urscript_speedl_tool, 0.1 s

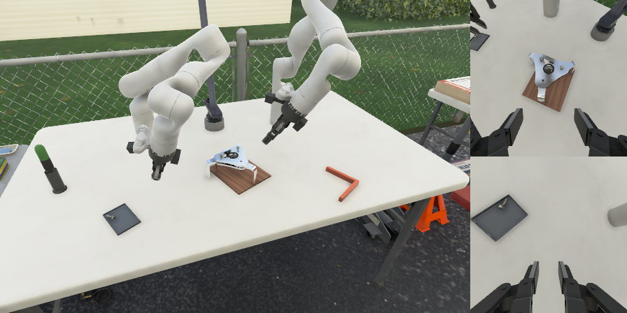R -251 542 692, -33 89 32, 4 -32 95, 30. L 120 465 789, -49 84 25, 46 0 89, 76. Camera 679, 0 58 82, 100 0 0

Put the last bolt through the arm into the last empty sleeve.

speedl(in_tool([0.137, -0.165, 0.083, 0.24, 0.35, 0.86]), a=5) # right
rq_move(164) # right
speedl(in_tool([0.000, 0.001, 0.000, 0.00, 0.00, 0.00]), a=5) # left
rq_move(30) # left
